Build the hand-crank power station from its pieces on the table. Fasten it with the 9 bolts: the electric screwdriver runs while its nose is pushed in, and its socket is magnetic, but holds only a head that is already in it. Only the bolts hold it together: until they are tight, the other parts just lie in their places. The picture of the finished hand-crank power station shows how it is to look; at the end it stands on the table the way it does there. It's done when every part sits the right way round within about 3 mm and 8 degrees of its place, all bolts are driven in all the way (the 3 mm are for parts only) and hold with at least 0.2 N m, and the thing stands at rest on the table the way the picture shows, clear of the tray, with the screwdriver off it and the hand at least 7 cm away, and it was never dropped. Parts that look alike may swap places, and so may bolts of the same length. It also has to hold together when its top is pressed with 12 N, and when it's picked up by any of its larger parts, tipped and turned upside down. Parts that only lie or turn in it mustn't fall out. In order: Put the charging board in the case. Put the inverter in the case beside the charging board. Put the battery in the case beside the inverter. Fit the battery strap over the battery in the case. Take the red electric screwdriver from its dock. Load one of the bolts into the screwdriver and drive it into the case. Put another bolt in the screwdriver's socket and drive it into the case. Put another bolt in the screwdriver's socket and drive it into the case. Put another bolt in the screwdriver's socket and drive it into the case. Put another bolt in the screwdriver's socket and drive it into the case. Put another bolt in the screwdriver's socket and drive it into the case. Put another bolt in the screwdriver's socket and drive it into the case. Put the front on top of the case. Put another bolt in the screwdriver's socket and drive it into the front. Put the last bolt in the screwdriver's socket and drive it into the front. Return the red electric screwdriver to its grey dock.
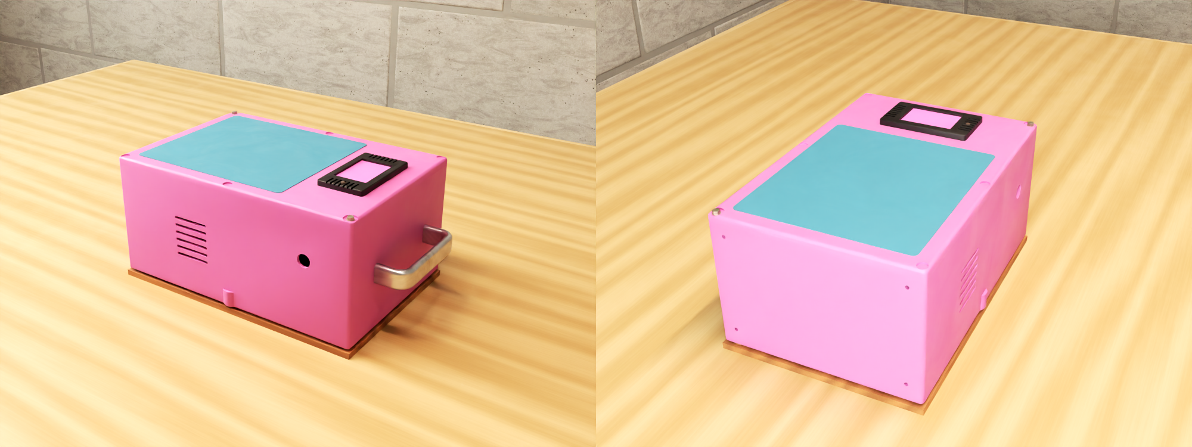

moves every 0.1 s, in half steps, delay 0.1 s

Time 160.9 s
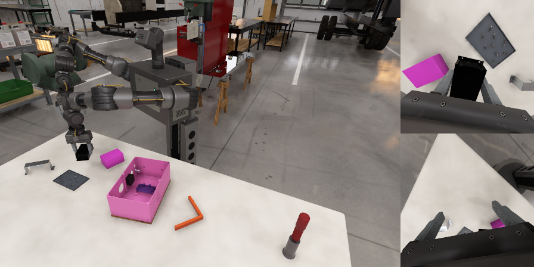C532 R325655540500600500590500545110e311569597 L358682485500600500401500486057e410592462

hold
hold
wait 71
L502492501
L502484501
L504476499500502500500
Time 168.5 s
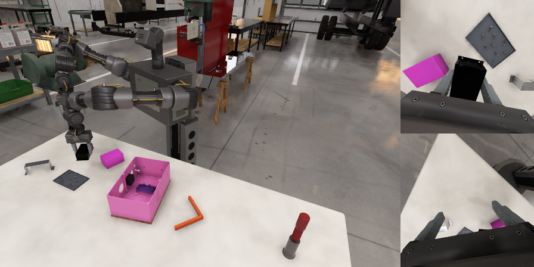C532 R325655540500600500590500545110e311569597 L358682486500600500401500486057e410591462

L510468494500506500500
L523466486500514500500
L540466474500526500500
L560472465502536501500
L573476456502544501500
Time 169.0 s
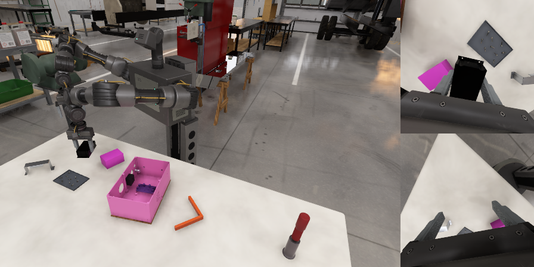C532 R325655540500600500590500545110e311569597 L364675482500600499400500500057e414586457

L578482451501550498500
L576486453501550498500
L574488456501548498500e560474448
L575488454500548500500
L578488451500550500500
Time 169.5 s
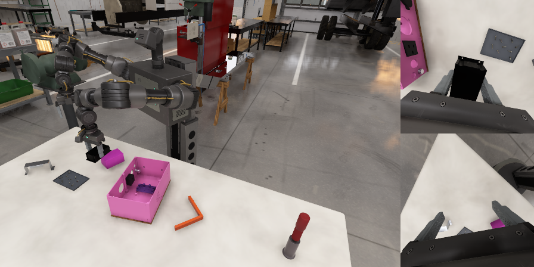C532 R325655540500600500590500545110e311569597 L384671470500600500409500542057e429579441

L576490451501548498500
L574490452501548498500e569480461
L576488451501550498500
L580486452500550500500
L582484450500550500500
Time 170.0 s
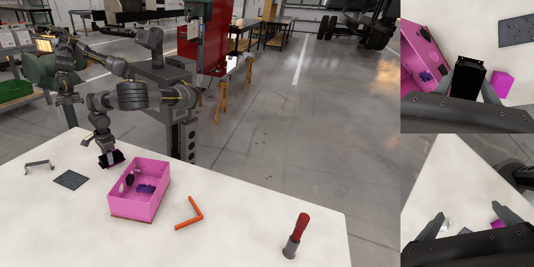C532 R325655540500600500590500545110e311569597 L403669456500600500437500578057e448574429

L582486450501550498500e590486469
L579490454501548498500
L577490453501548498500
L577488453500550500500e593494480
L580488452500550500500
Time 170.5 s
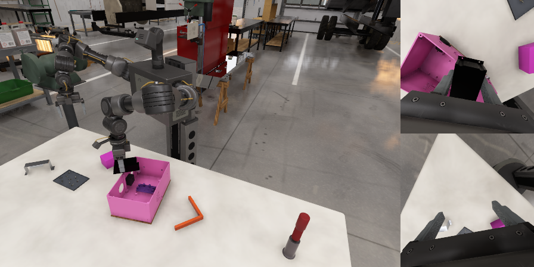C532 R325655540500600500590500545110e311569597 L424667444500600500477500597057e472572421

L580490452500548500500
L573498456501544498500
L555512466501536498500
L537534477498526499500e533524495
L521558485498514499500
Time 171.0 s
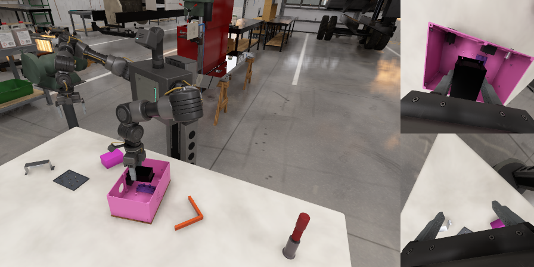C532 R326654540500600500590500545110e311569597 L441668433500600500515500599057e495575418

L512572493501506498500
L507580498
L504578501e487566486
L499568504
L496552505
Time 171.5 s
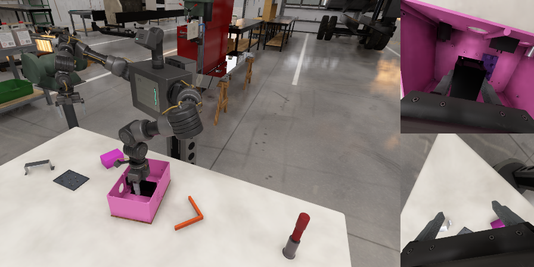C532 R325655540500600500590500545110e311569597 L444688431501600501520499598057e494588414

L497532503
L499516502
L499506502
L499502502
hold
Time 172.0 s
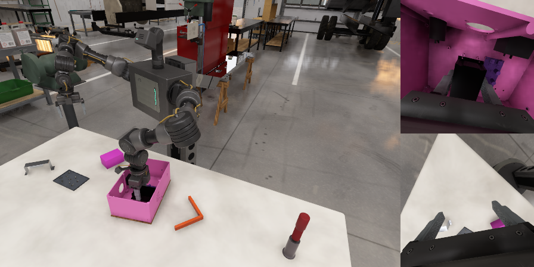C532 R325655540500600500590500545110e311569597 L443696432501600500520499598057e492595413

hold
L500496500
hold
L500496500498500499500
hold
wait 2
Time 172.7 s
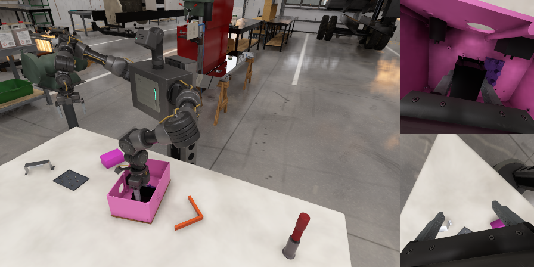C532 R325655540500600500590500545110e311569597 L443696432501600500520500598057e492595413

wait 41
L500498500
L499500502
L498504501
L498508501
L498508501
L498506501
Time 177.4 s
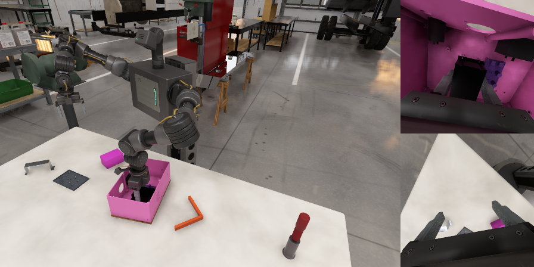C532 R325655540500600500590500545110e311569597 L442697432501600500520500598057e491596413

L499504502
L499502502
L500502500
hold
L500500500
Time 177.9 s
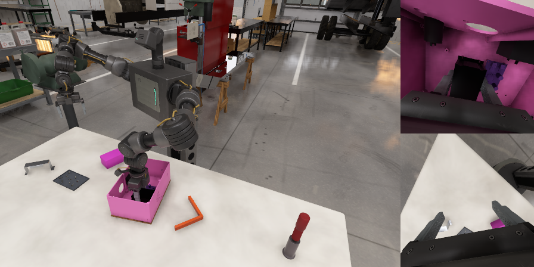C532 R325655540500600500590500545110e311569597 L442700432501600500520500598057e490598413

hold
L499498502500500500500
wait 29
L502498501
hold
hold
L502500499
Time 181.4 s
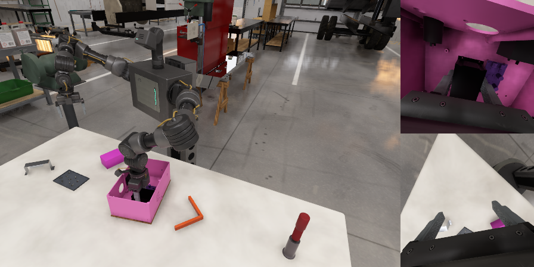C532 R325655540500600500590500545110e311569597 L442700432500600500520500598057e490598413

hold
hold
L502500501
hold
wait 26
L500504500500500500514
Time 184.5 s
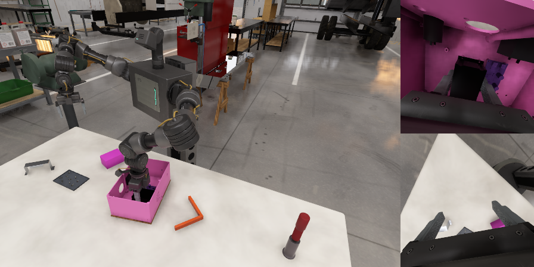C532 R325655540500600500590500545110e311569597 L442700432500600500520500598057e491598413

L500504500500500500508
hold
hold
hold
hold
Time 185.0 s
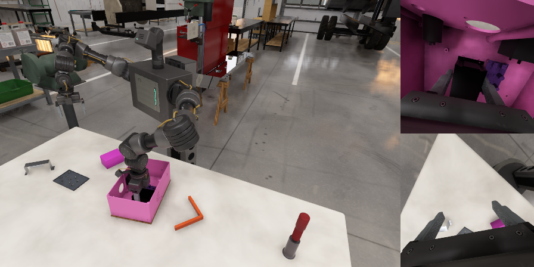C532 R325655540500600500590500545110e311569597 L442700432500600500520500598065e491599413

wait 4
L500496500
L500494500
L500490500
L502488501
L502484501
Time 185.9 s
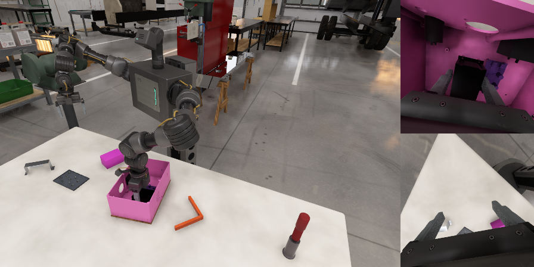C532 R325655540500600500590500545110e311569597 L442699432500600500520500598065e491598413

L502478501
L500472500
L498466499
L498466501
L499474502
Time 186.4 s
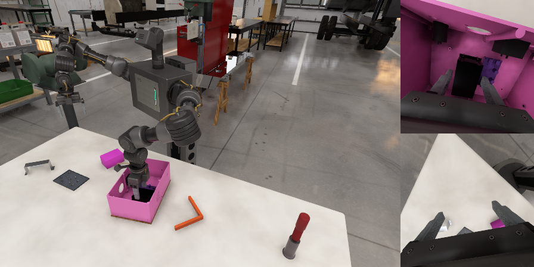C532 R325655540500600500590500545110e311569597 L442692432500600500520500598065e492594413

L500484500
L500492500
L500498500
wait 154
L500498500
L500488500
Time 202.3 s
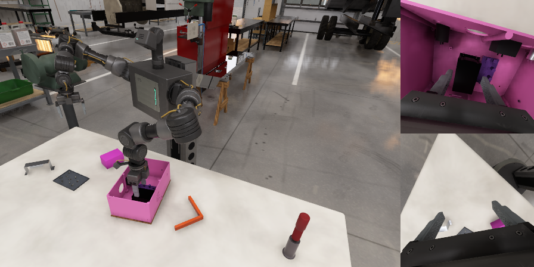C532 R325655540500600500590500545110e311569597 L442689432500600500520500598065e493592414

L500476500
L500458500
L497444503500502500540e504458507
L486438515500504500540
L474442528500508500540
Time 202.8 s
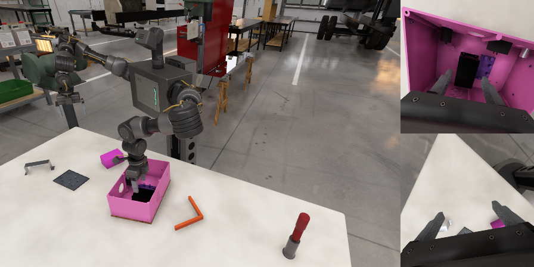C532 R325654540500600500590500545110e311569597 L442681432500600500520500598065e495586415

L460458545501512498540
L450474561501514498531
L440488573500516500500e408476518
L434492579500518500500
L435496577500520500500
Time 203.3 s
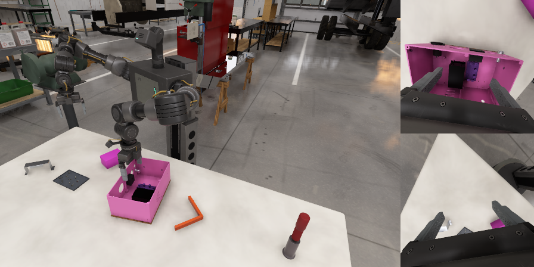C532 R325655540500600500590500545110e311569597 L431671445500600500531500595110e480577418

L436498573502520501500
L435498575502520501500
L433496583502520501500e397488548
L433498585500518500500
L434498581500518500500
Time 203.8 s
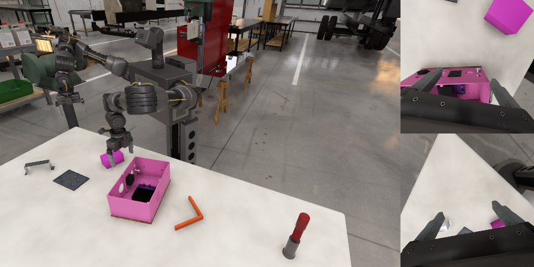C532 R325654540500600500590500545110e311569597 L414670465501600500547500588110e453574427

L435500584500520500500
L433500585502520501500
L433498585502520501500
L436496582500518500500e430496574
L445504572500516500500
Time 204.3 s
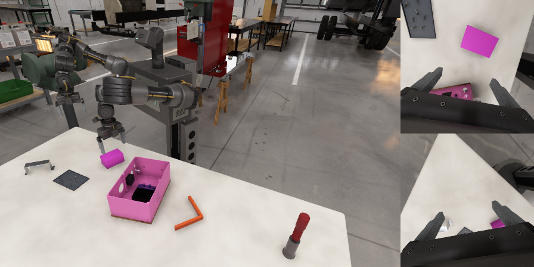C532 R325655540500600500590500545110e311569597 L396670487501600500562499579110e430575443

L457518557499514502500
L471538538501510502500
L484554520
L494560507500502500500
L500556500
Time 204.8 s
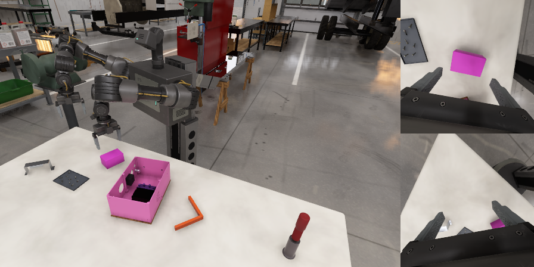C532 R325655540500600500590500545110e311569597 L386677500501600500570499572110e417580455

L502546501
L503534503
L501522502
L502512501
L500504500
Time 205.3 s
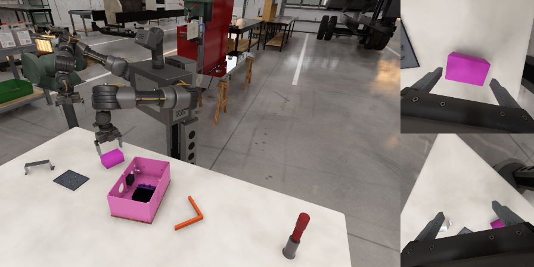C532 R325655540500600500590500545110e311569597 L386688501501600500570499571110e414589456

hold
L500500500
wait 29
L500502500
L500504500
L499512498
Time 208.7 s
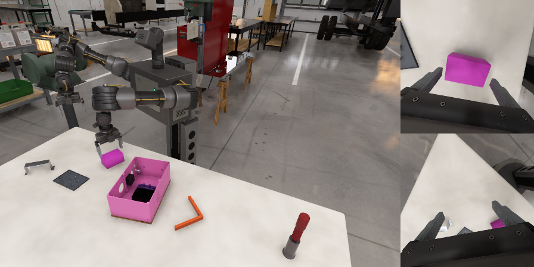C532 R325655540500600500590500545110e311569597 L386689501501600500570499571110e414589456

L499518498
L501522498
L500522500
L500518500
L499512502
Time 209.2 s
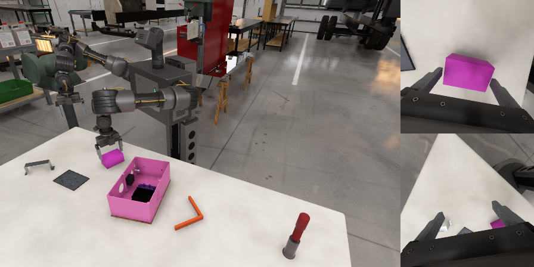C532 R325655540500600500590500545110e311569597 L386694500501600500570499571110e413593456

L499510502
L499508502
L500506500
hold
hold
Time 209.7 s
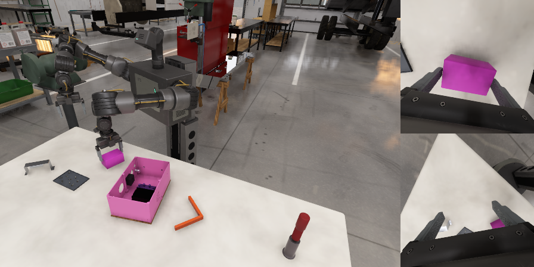C532 R325655540500600500590500545110e311569597 L386696501501600500570499571110e413595456

L500500500499500502484
hold
hold
hold
hold
hold
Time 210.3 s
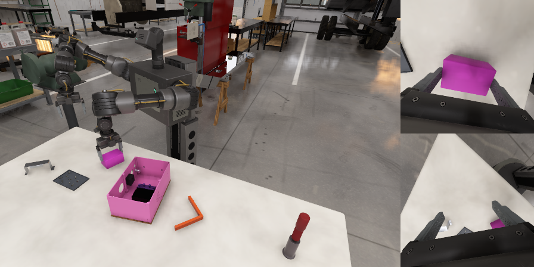C532 R325655540500600500590500545110e311569597 L386696501500600499570500571105e413595456

hold
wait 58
L502496499
L502488501
L499474502e503472503
L499450502
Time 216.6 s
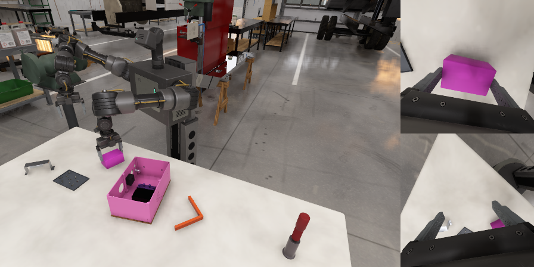C532 R325655540500600500590500545110e311569597 L386696501501600499570500571105e413595456

L499426502
L500412500
L503410497500498500500
L508418488500494500500
L513430477500486500500
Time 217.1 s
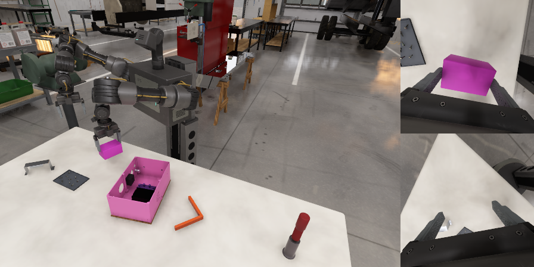C532 R325655540500600500589500545110e311569598 L386678501500600499570500572105e417580456

L525448463500474500500
L534462451500464500500
L542474437500454500500
L548480426500448500500e563488439
L553484423500444500500
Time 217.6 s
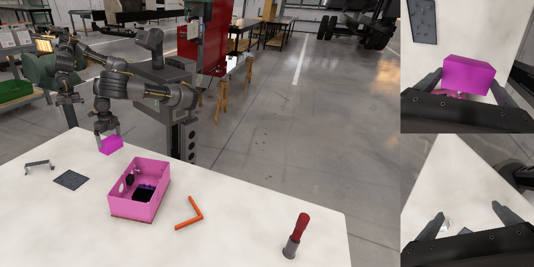C532 R325655540500600500590500545110e311569598 L393665490500600500549500587105e428572446

L553486421500444500500
L554488419500444500500e582494446
L553484421500444500500
L554480426500444500500
L556480426500444500500e587488464
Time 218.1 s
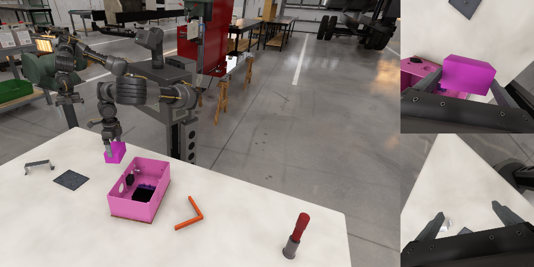C532 R325655540500600500590500545110e311569597 L407662469500600500499500600105e449570431

L552482425500446500500e586474476
L550484425500446500500
L551484423500444500500e584492480
L551484423500444500500
L551484421500444500500
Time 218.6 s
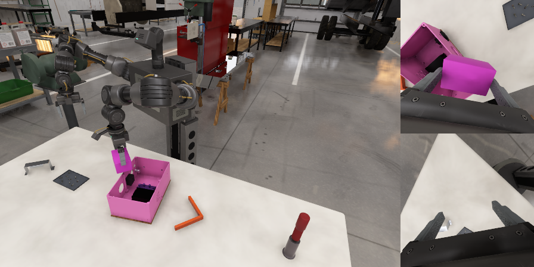C532 R325655540500600500590500545110e311569597 L421658449500600501450500587105e472567423

L554484418500444500500e579500491
L554484419500444500500e575486500
L553486423498444499500
L550488425498446499500
L545494429500450500500e550510499
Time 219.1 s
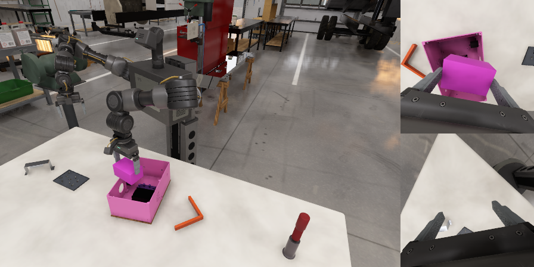C532 R325655540500600500590500545110e311569597 L435655428500600501414499551105e493567421

L535504443500460500500
L525514461498472499500
L516524480498484499500
L508528492500492500500
L502524499
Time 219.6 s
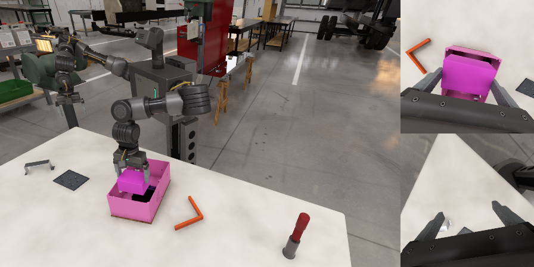C532 R325654540500600500590500545110e311569597 L443658415500600500402500521105e501571419

L499514502
L499506502
hold
L502500501
hold
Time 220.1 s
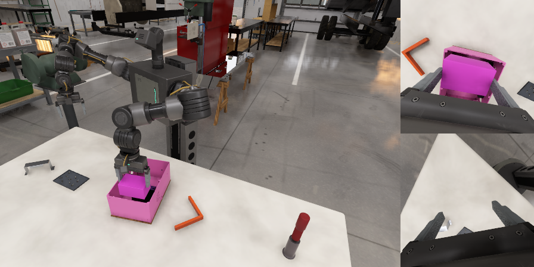C532 R325655540500600500590500545110e311569597 L444662415499600500402499520105e501574418

L500498500
hold
hold
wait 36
L500498500
L500502500
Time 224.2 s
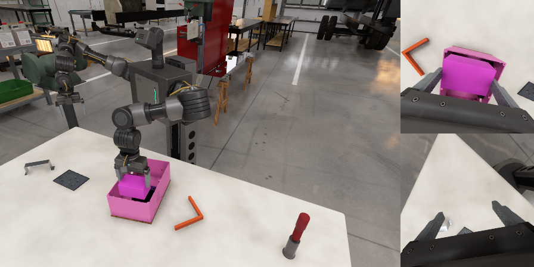C532 R325655540500600500590500545110e311569597 L444663415499600501402499520105e501574418

L501510502
L501518502
L501526502499500498500
L500534500
L500538500
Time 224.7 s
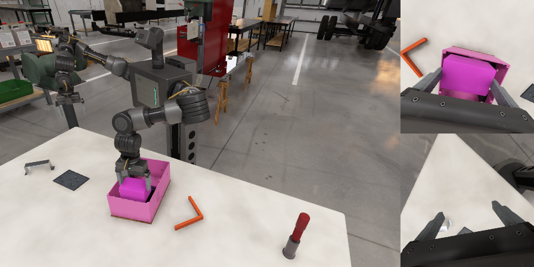C532 R325655540500600500590500545110e311569597 L444668415501600500402501520105e500576417

L502540501e493518494
L501540502
L501540504
L499540502
L500542500e496538493
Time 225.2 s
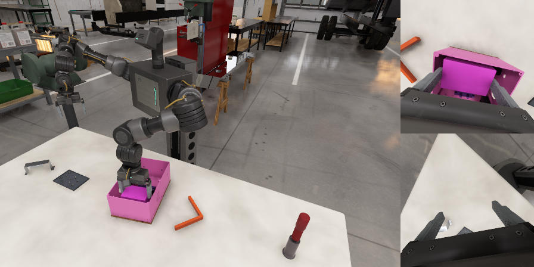C532 R325655540500600500590500545110e311569597 L444680415501600500402501520105e498582416

L501544498
L502538501
L500528500
L498520499
L497514497
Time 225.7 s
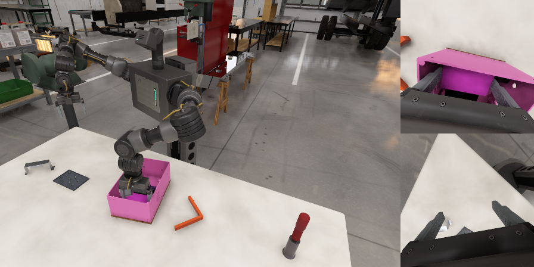C532 R325654540500600500590500545110e311569598 L444690415501600500402501520105e496590414

L497508497
L499506498
L500504500
L500502500
L500502500
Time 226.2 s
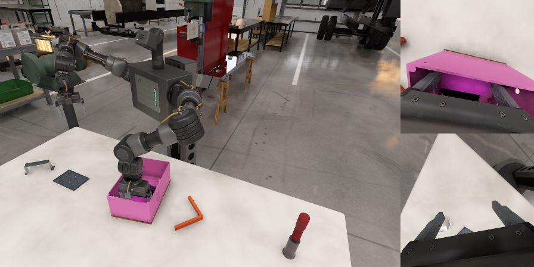C532 R325655540500600500590500545110e311569597 L443693414501600500402501520105e495593414

hold
L500500500
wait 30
L500500500500500500514
hold
hold
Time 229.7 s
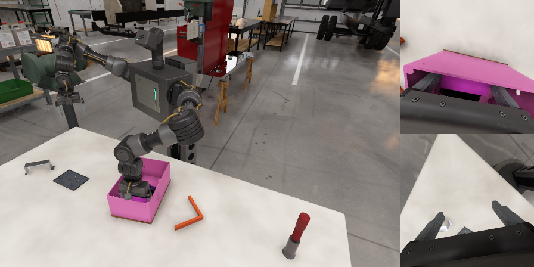C532 R325655540500600500590500545110e311569597 L443694414500600500402500520105e495593413

hold
hold
L501500502
L501498502
L500496500
L501492498
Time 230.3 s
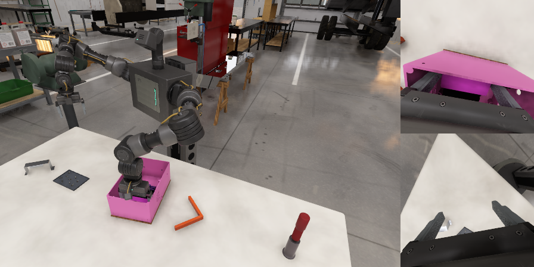C532 R325655540500600500590500545110e311569597 L443694414500600500402500520110e495593413

L500488500
L502482501
L502476501
L500470500
L500464500
